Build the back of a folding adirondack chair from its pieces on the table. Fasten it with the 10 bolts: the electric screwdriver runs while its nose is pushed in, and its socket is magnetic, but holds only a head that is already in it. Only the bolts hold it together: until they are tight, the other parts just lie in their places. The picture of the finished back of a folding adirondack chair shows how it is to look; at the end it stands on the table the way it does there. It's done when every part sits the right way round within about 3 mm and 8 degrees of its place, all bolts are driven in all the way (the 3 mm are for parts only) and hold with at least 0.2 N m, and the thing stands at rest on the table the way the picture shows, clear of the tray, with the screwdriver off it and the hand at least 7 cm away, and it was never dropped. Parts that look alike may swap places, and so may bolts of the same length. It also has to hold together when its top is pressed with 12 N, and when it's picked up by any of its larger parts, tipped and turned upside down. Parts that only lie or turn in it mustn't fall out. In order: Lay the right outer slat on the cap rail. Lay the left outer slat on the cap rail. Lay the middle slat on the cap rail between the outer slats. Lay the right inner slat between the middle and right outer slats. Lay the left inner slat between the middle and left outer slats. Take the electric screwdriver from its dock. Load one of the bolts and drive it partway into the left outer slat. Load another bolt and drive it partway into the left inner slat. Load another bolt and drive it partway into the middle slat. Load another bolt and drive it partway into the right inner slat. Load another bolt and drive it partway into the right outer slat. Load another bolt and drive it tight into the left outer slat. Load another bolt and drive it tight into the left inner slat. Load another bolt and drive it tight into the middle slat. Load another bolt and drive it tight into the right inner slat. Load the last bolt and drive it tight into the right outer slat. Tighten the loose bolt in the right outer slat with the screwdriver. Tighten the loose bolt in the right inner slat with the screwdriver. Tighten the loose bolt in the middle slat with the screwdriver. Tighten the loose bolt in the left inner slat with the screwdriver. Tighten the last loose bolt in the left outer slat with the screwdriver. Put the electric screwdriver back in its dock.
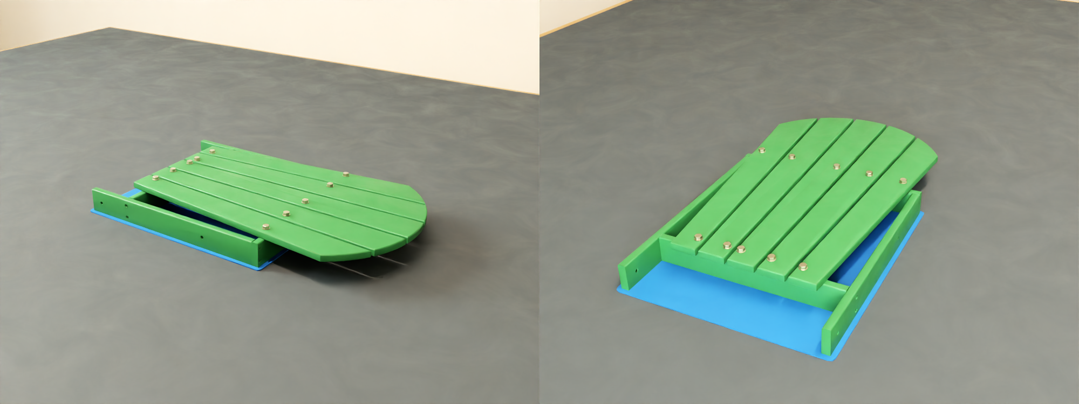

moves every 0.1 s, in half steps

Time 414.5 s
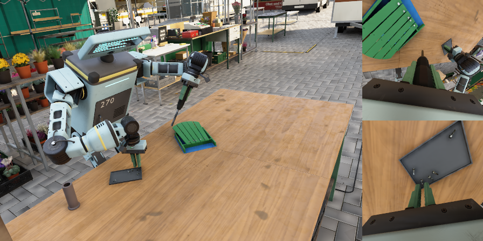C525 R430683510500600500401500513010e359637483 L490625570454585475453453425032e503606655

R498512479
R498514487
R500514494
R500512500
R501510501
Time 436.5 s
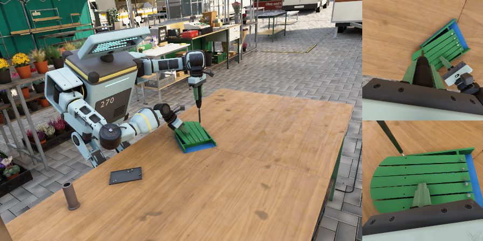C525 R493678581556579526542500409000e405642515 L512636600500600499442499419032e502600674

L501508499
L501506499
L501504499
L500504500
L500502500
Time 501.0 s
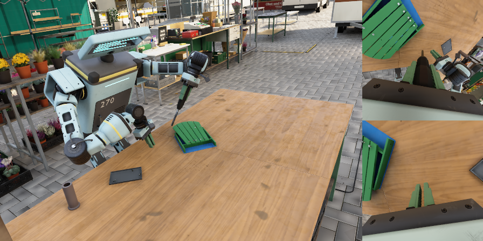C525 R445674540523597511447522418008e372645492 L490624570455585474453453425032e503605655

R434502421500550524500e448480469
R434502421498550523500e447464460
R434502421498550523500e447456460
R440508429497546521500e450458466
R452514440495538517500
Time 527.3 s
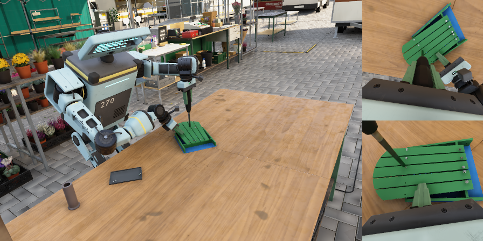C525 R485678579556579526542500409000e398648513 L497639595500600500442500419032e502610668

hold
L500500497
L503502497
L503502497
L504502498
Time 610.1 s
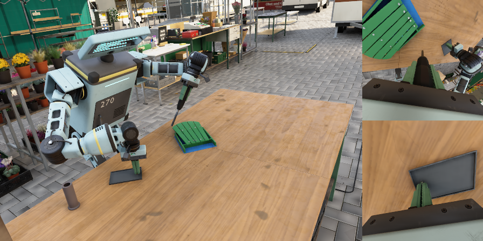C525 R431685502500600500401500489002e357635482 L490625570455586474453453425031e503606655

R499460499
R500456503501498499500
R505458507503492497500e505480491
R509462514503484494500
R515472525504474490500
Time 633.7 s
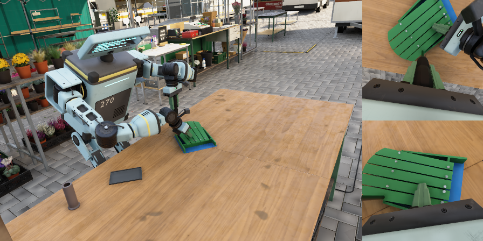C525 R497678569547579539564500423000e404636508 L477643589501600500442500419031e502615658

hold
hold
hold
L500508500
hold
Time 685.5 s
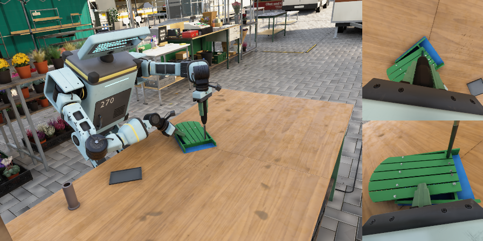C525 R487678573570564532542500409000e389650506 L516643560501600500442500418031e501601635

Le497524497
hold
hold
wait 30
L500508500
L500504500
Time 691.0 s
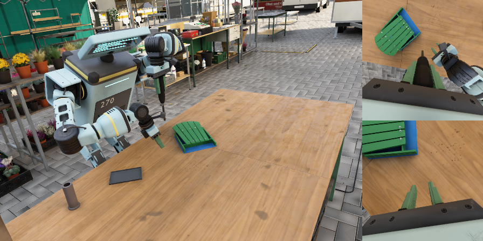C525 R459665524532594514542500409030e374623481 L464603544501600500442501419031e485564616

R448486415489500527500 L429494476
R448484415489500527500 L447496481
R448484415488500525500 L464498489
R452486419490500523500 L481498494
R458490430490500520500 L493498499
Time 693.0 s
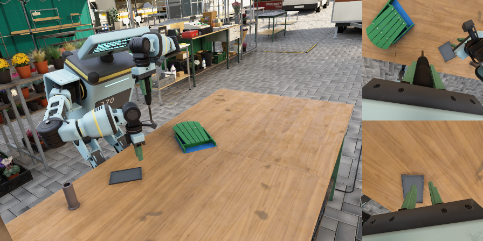C525 R439660492500600500542500409030e364613475 L450602539501600500442500419031e478563609

B499489500
B499486500
B498484500
B498481500
B497478500
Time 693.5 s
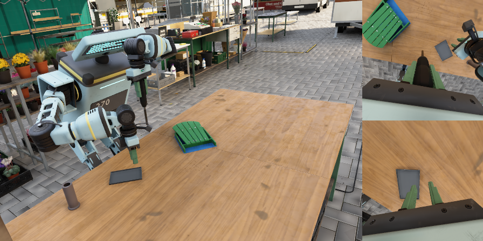C525 R434660486500600500542500409030e359613469 L445602533501600500442500419031e473563603

B497475501
B497474501
B497472500
B497469500
B496467500
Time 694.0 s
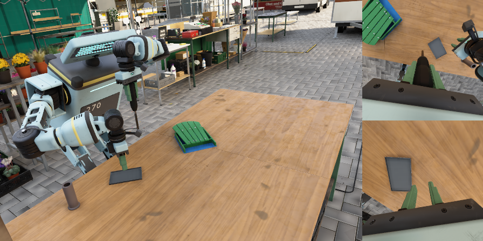C525 R424660475500600500542500409030e349613458 L435602522501600500442500418031e463563592

B496466500
B496465500
B496463501
B496462501
B496462500
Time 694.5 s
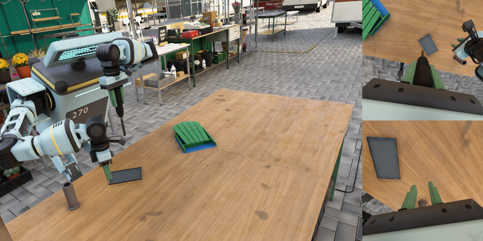C525 R411660461500600500542500409030e336613443 L422602508501600500442500418031e450563578

B495461500
B495460500
B495461500
B496461500
B496461501
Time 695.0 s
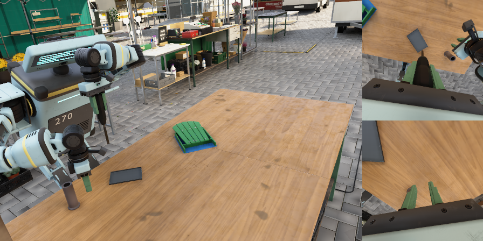C525 R396660445500600500542500409030e321613427 L407602492501600500442500418031e435563562

B496462501
B496462500
B496463500
B496465500
B496466500
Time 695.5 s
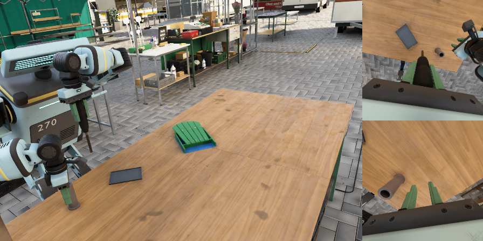C525 R383660429500600500542500409030e308613412 L394602476501600500442500418031e422563547

B496468500
B496469501
B497471501
B497474500
B497476500
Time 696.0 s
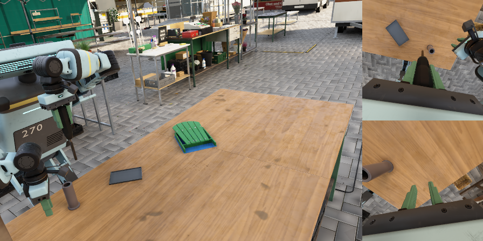C525 R372660417500600500542500409030e297613400 L383602464501600500442501418031e411563534

B498479500
B498481500
B498484500
B498487500
B499489500
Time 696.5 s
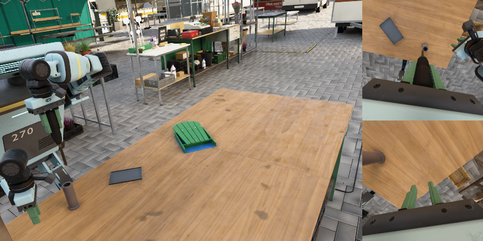C525 R365660410500600500542500409030e291613392 L376602457501600500443501418031e404563527

B499492500
B500496500
hold
hold
hold
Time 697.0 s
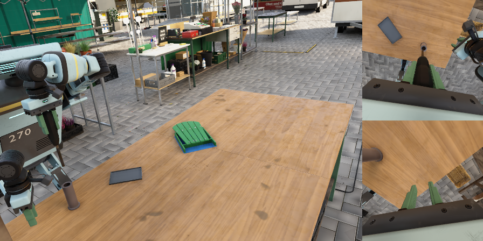C525 R364660409500600500542500409030e289613391 L375602455501600500443500418031e403563526

hold
hold
hold
hold
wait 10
L499504501
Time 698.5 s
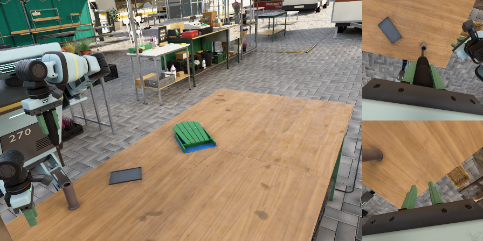C525 R364660409500600500542500409030e289613391 L375602455501600500442500418031e403563526

L497516500
L494534500
L492552500
L492554500500502503500
L494538500
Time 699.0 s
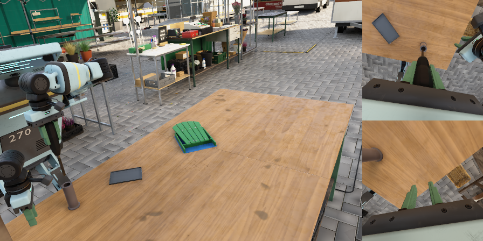C525 R364660409500600500542500409030e289613391 L373614455500600500442500419031e405568525

L496518502
L499506501
hold
hold
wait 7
L500500500
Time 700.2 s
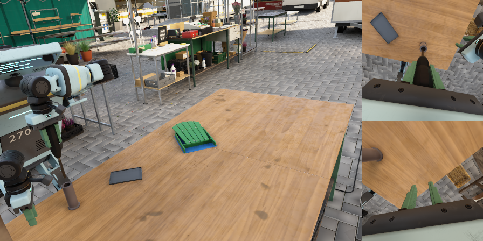C525 R364660409500600500542500409030e289613391 L373615456500600500442500419031e406569525

L500504500
L500512497
L501520496
L503526494
L501528496
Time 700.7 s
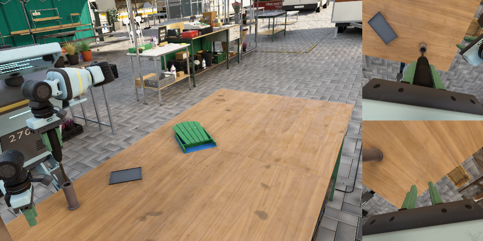C525 R364660409500600500542500409030e289613391 L373620455500600500442500419031e406571524

L500528497
L500528500
L500534500
L500544500
L500550500
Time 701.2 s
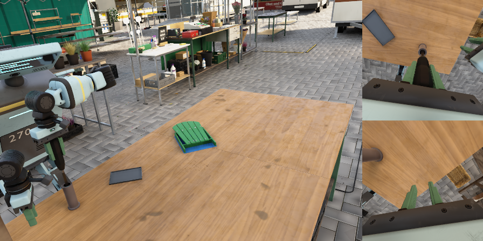C525 R364660409500600500542500409030e289613391 L373630454500600500442500419031e407576524

L500552500
L500552500
L499552501
L500546500
L500534500
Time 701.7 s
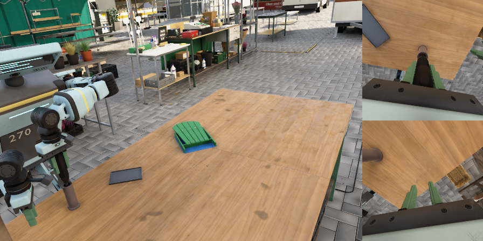C525 R364660409500600500542500409030e289613391 L373644454500600500442500419031e409584523

L499522501
L499516501
L500512500
L500508500
hold
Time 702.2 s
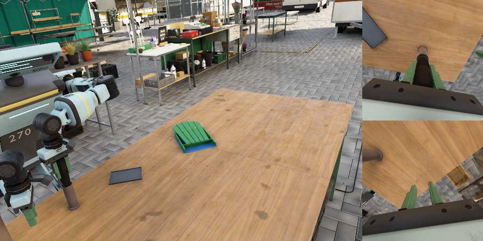C525 R364660409500600500542500409030e289613391 L373649454499600500442500419031e409586522

hold
L503502500
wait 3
L503502500500500497500
hold
L503504500500500497524
hold
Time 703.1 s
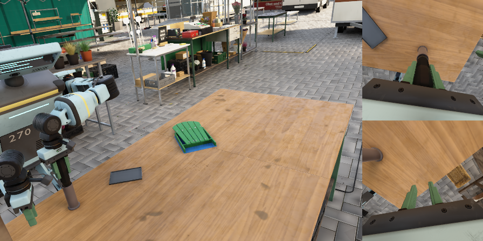C525 R364660409500600500542500409030e289613391 L373649454499600500442500419031e409586522

L500504500
L497500500500500500500
hold
L500500500
L501496499
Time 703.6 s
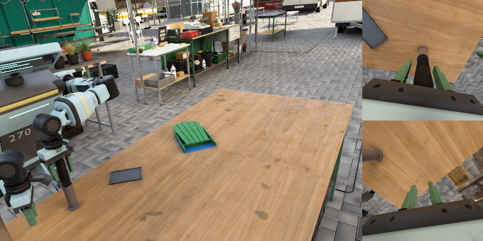C525 R364660409500600500542500409030e289613391 L373649454500600500442500419055e409586522

L501488499
L500476500
L500460500
L500448500
L501442501
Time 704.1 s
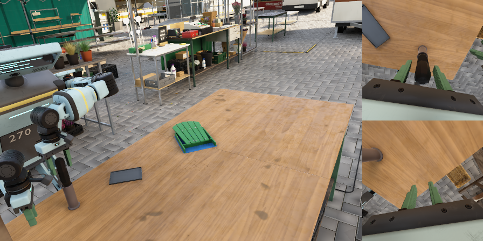C525 R364660409500600500542500409030e289613391 L373641454500600500442500419055e409582523

L500442503
L499444501
L500454500
L500468500
L500482500
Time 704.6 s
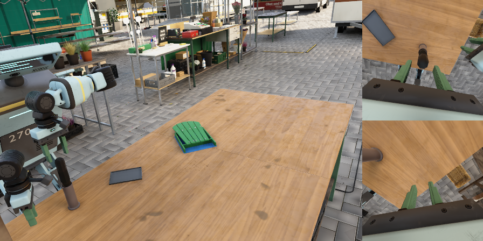C525 R364660409500600500542500409030e289613391 L373629454500600500442500419055e407576524

L500492500
hold
hold
hold
hold
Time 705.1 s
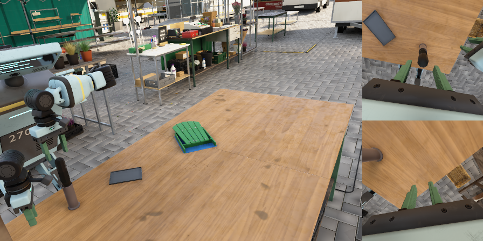C525 R364660409500600500542500409030e289613391 L373627455500600500442500419055e407575524

hold
hold
hold
hold
hold
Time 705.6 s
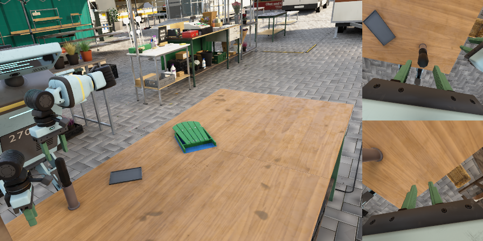C525 R364660409500600500542500409030e289613391 L373627455500600500442500419055e407575524

done
